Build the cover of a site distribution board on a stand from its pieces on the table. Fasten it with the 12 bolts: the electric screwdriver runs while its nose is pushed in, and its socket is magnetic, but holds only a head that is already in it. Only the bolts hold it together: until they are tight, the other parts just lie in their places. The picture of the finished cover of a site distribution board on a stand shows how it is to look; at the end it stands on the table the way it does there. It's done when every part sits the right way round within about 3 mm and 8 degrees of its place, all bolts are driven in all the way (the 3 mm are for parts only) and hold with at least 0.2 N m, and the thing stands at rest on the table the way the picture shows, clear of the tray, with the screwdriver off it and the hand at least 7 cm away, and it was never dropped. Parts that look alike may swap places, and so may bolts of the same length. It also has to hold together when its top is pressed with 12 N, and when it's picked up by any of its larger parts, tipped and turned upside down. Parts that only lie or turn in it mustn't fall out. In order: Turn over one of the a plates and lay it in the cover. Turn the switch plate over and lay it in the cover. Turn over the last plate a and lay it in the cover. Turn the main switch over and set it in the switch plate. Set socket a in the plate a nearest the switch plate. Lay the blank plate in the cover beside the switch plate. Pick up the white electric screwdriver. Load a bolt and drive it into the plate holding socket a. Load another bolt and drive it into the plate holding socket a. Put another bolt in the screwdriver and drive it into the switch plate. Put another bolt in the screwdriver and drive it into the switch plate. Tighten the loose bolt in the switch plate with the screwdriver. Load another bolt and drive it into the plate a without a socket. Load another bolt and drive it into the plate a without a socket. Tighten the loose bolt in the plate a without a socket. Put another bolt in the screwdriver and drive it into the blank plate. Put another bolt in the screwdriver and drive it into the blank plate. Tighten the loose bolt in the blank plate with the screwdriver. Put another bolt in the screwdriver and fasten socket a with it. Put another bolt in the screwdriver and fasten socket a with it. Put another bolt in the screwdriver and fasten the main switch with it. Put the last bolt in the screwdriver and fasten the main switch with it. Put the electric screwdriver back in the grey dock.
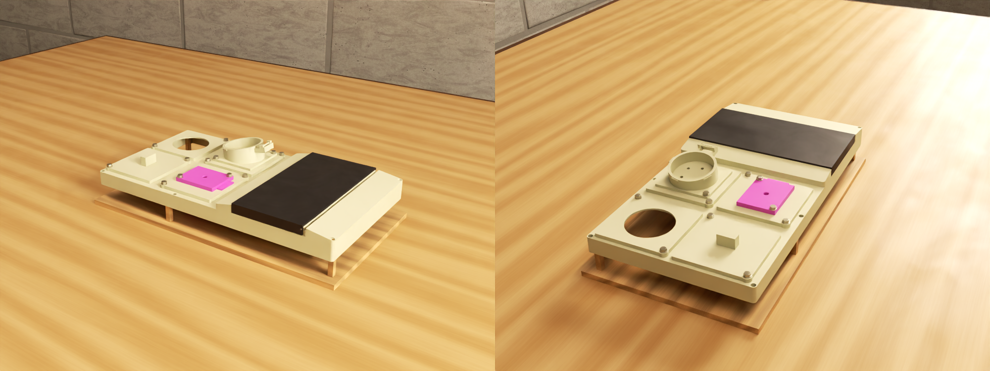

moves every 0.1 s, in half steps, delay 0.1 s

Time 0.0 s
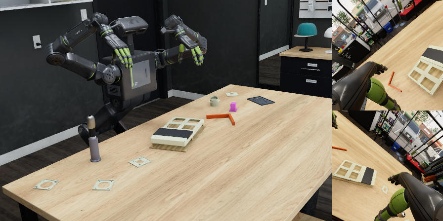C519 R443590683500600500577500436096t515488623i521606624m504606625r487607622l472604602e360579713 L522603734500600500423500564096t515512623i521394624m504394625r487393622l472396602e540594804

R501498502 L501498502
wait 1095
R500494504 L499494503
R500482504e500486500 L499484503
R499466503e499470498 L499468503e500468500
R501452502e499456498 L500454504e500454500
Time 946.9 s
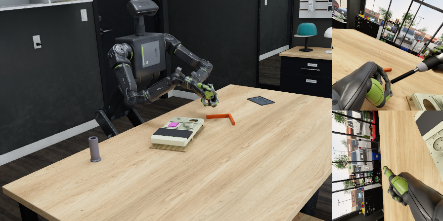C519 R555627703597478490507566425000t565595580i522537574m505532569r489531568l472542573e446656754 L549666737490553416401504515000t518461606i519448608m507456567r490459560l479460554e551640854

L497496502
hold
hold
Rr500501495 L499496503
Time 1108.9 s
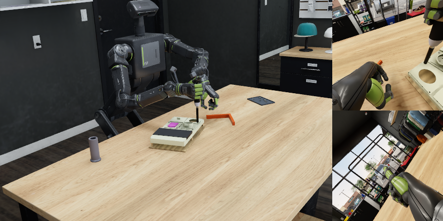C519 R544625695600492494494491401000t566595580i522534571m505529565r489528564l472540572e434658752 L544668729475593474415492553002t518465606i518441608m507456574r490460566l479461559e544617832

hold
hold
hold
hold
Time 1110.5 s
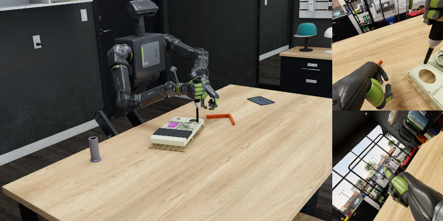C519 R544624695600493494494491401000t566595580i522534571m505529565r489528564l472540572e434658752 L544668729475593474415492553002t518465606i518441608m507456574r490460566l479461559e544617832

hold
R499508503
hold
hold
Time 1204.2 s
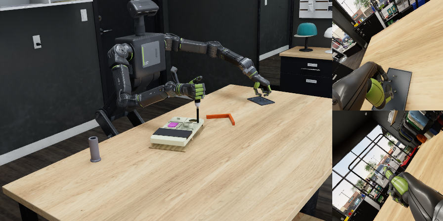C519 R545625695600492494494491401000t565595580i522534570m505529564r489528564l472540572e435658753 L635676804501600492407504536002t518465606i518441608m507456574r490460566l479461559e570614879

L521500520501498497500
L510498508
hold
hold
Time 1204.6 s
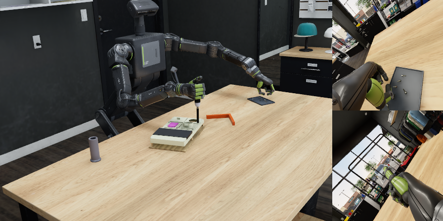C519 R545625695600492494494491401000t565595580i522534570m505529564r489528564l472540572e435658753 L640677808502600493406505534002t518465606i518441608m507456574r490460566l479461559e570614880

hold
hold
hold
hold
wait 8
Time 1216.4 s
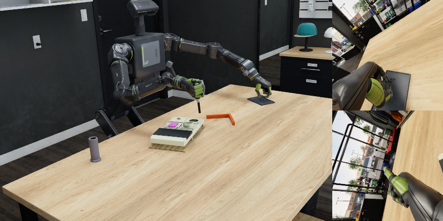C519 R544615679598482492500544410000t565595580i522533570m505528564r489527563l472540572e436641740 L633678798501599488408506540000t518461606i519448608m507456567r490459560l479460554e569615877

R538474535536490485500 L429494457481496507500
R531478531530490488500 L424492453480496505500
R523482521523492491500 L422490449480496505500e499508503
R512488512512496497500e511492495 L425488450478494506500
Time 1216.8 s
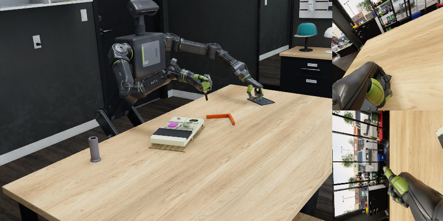C519 R552610685596474493512562423000t565595580i522533570m505528564r489527563l472540572e443640740 L617677787498596474407508536000t518461606i519448608m507456567r490459560l479460554e569617880

L426486449479494508500
L426484449479496508500
L426486452478496506500
R498498501502500499500 L428488455478496506500
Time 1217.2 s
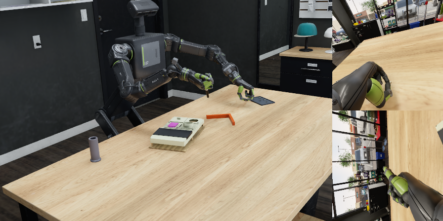C519 R552610685596474493512564424000t565595580i522533570m505528564r489527563l472540572e443640740 L601674775494591458405508530000t518461606i519448608m507456567r490459560l479460554e568621878

L428490455478496506500e490520480
L428490455480496505500
L426490456481496507500
R498496504 L426492456479496508500
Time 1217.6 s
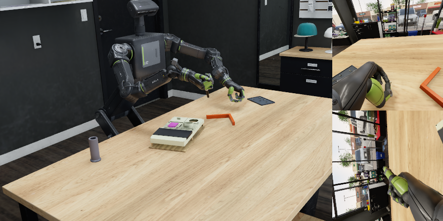C519 R552610685596473493513564424000t565595580i522533570m505528564r489527563l472540572e443640740 L587672765492584446404508527000t518461606i519448608m507456567r490459560l479460554e566625875

L425490450478494506500i501503498e478534464
L425490450478494506500
L423492451478496506500
L424492457480496505500e470534462
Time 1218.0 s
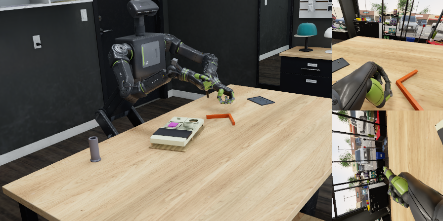C519 R552610685596473493512564424000t565595580i522533570m505528564r489527563l472540572e443640740 L571670754491574433403507521000t518461606i520449608m507456567r490459560l479460554e562633869

L424490457480496505500
L427488458480496505500
L434490458480496505500e462526458
L450492468484496505500
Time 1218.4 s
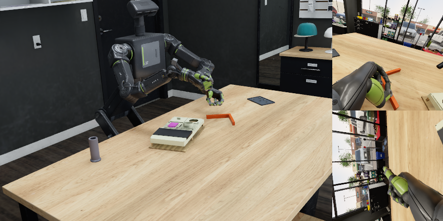C519 R552610685596473493512564424000t565595580i522533570m505528564r489527563l472540572e443640740 L553667742490561422402506517000t518461606i520449608m507456567r490459560l479460554e552641858

L465494482490498504500
L481496493496498500500
hold
hold
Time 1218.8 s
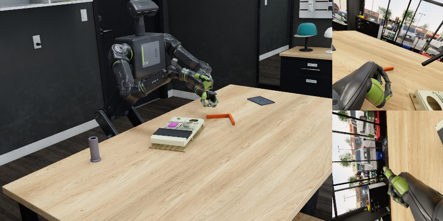C519 R552610685596473493512564424000t565595580i522533570m505528564r489527563l472540572e443640740 L548667739491558419401505515000t518461606i520449608m507456567r490459560l479460554e549643855

hold
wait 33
R500498504 L499498503499498498500
R501504509 L498498501497494495500
R504512521501502502500 L497498499495488489500
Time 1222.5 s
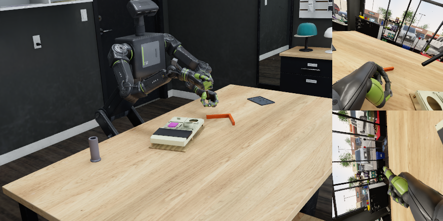C519 R552610686596473493512564424000t565595580i522533570m505528564r489527563l472540572e443640740 L549667739492557419401506514000t518461606i520449608m507456567r490459560l479460554e548644855

R508520535 L498498501493482481500
R511532545500502504500 L498500501491478477500
R510540548500502504500e513542537 L498502501489478479500
R509542546502504503500 L498498501491482482500
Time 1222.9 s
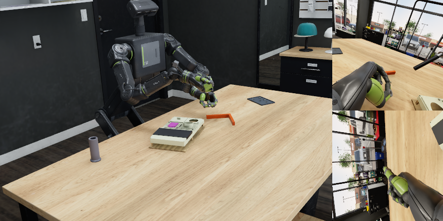C519 R554617693597475492510564424000t565595580i522533570m505528564r489527563l472540572e444648746 L549667738511553416402520500000t518461606i520449608m507456567r490459560l479460554e542648850

R511540540 L499498503494486487500
R508528533499502503500e513528532 L499498503496492493500
R505520527e515528536
R504514521
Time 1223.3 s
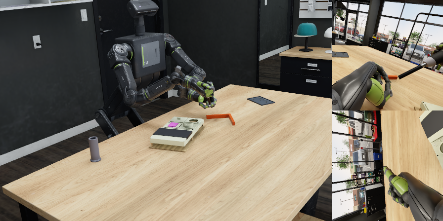C519 R556625700597477490508565424000t565595580i522533570m505528564r489527563l472540572e447655754 L549667738522548415405528491000t518461606i520449608m507456567r490459560l479460554e539649848

R501508513
R501500509
hold
R499496503
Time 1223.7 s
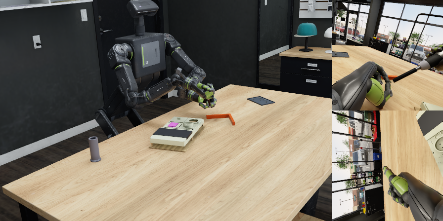C519 R556627702597477490508565424000t565595580i522533570m505528564r489527563l472540572e447656756 L549667738522548415404528491000t518461606i520449608m507456567r490459560l479460554e539649848

hold
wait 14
Lt501498499
hold
hold
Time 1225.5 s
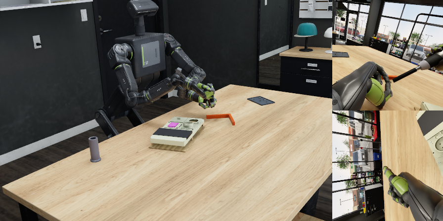C519 R556627702597477490508565424000t565595580i522533570m505528564r489527563l472540572e447656756 L549667738522548415404528491000t518461606i520449608m507456567r490459560l479460554e539649848

hold
Li500502499
hold
hold
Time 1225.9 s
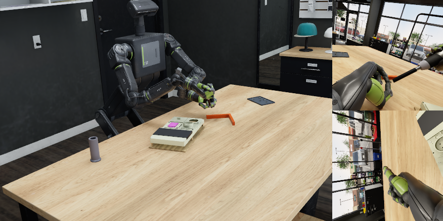C519 R556627702597477490508565424000t565595580i522533570m505528564r489527563l472540572e447656756 L549667738522548415404528491000t518461606i519449608m507456567r490459560l479460554e539649848

hold
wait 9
Lt500498499
hold
hold
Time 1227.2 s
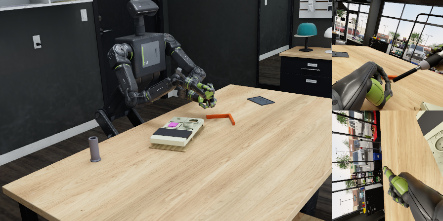C519 R556627702597477490508565424000t565595580i522533570m505528564r489527563l472540572e447656756 L549667738522548415404528491000t518461606i519449608m507456567r490459560l479460554e539649848

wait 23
L499496503
L499494498t499498499
L498492497
L497492495
L498494497t500498499
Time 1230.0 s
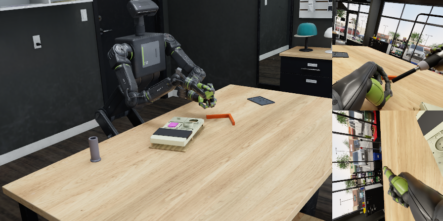C519 R556627702597477490508565424000t565595580i522533570m505528564r489527563l472540572e447656756 L549666737522548415404528491000t517461606i519449608m507456567r490459560l479460554e539649847

L499494498
hold
R500496504 L501496502
hold
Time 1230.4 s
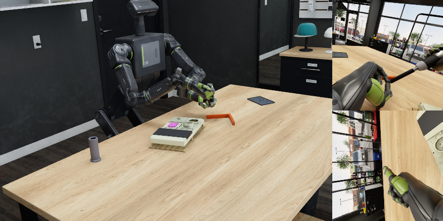C519 R556627702597477490508564424000t565595580i522533570m505528564r489527563l472540572e447656756 L549666737522548415404528491000t517461606i519449608m507456567r490459560l479460554e538649847

L498496501e501494494
hold
L499494503
L499494503
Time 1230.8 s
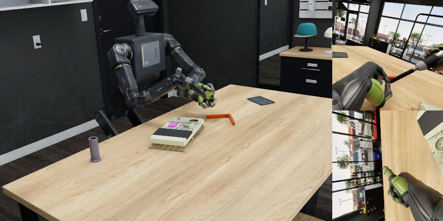C519 R556627702597477490508564424000t565595580i522533570m505528564r489527563l472540572e447656756 L549666736522548415404528491000t517461606i519449608m507456567r490459560l479460554e539648847

L498496501
hold
hold
hold
L499496503
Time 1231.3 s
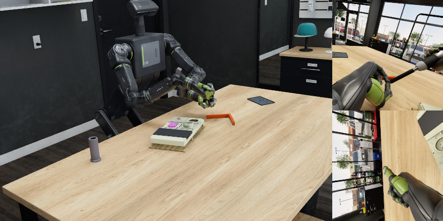C519 R556627702597477490508564424000t565595580i522533570m505528564r489527563l472540572e447656755 L549666736522548415404528491000t517461606i519449608m507456567r490459560l479460554e539648847

L501496506
L502500508
L501502509
hold
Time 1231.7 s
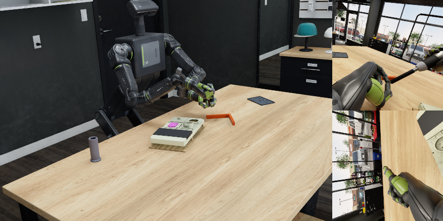C519 R556628703597477490508565424000t565595580i522533570m505528564r489527563l472540572e447656756 L549666737522548415404528491000t517461606i519449608m507456567r490459560l479460554e539648847

hold
Lt501498499
hold
hold
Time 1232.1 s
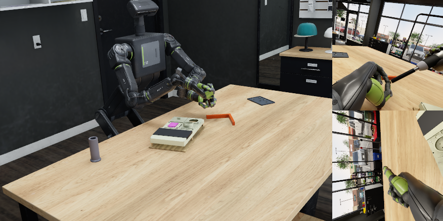C519 R556627702597477490508565424000t565595580i522533570m505528564r489527563l472540572e447656756 L549666737522548415404528491000t518461606i519449608m507456567r490459560l479460554e539648848

hold
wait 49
Li500503498
hold
hold
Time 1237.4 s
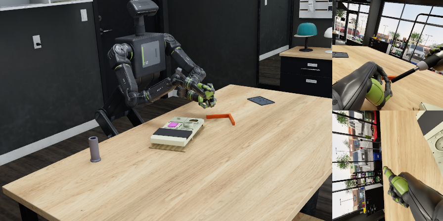C519 R556627702597477490508565424000t565595580i522533570m505528564r489527563l472540572e447656756 L549666737522548415404528491000t518461606i519449608m507456567r490459560l479460554e539648848

hold
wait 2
L501496502499496498500
L500496500497490495500
L497496499497488495500e483498480
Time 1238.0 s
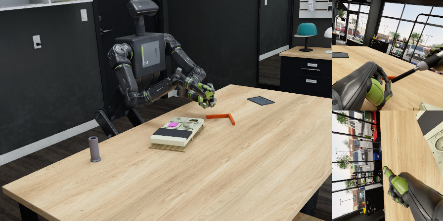C519 R556627702597477490508565424000t565595580i522533570m505528564r489527563l472540572e447656756 L549666737525547415405529489000t518461606i519449608m507456567r490459560l479460554e537649846

L497496502497486495500e486492478
L497494502495490496500
L498494501e500488488
hold
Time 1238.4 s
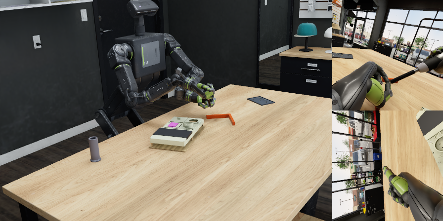C519 R556627702597477490508565424000t565595580i522533570m505528564r489527563l472540572e447657756 L549666737533544416407532480000t518461606i519449608m507456567r490459560l479460554e536647843

hold
Lt500498500
L499496503
hold
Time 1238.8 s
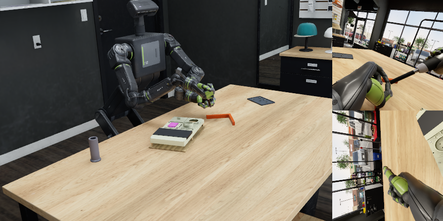C519 R556627702597477490508564424000t565595580i522533570m505528564r489527563l472540572e447656756 L549665737533544416407532480000t518461606i519449608m507456567r490459560l479460554e536646843

Lt500498499
hold
hold
L498498501
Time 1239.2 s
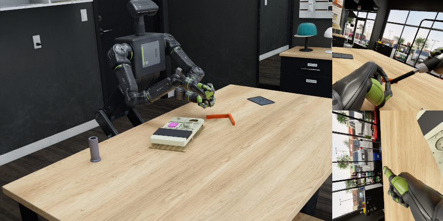C519 R556627702597477490508565424000t565595580i522533570m505528564r489527563l472540572e447656756 L549665737533544416407532480000t518461606i519449608m507456567r490459560l479460554e536646843

L500498500
hold
L499500503
L499502506
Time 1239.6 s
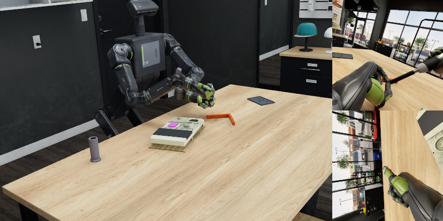C519 R556627702597477490508564424000t565595580i522533570m505528564r489527563l472540572e447656756 L549665737533544416407532480000t518461606i519449608m507456567r490459560l479460554e536646842

L501504509
L502504508
hold
hold
